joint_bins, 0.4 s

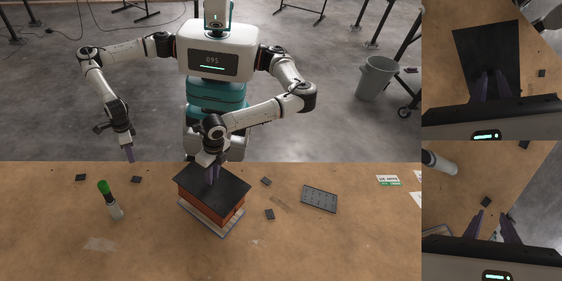R joints 88 58 -98 107 -94 81 -77, 438 -282 903, -1 0 -100, -80 -60 1, 45. L joints 99 22 -102 82 -80 83 -57, 513 92 972, 0 0 -100, -90 44 0, 24. Torso joints 397. Base. Camera 1069 207 1767, -67 -15 -72, -24 97 2

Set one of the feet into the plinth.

109 109 113 100 115 100 212 89 142 161 133 162 133 139 129 48 125 128 128 128
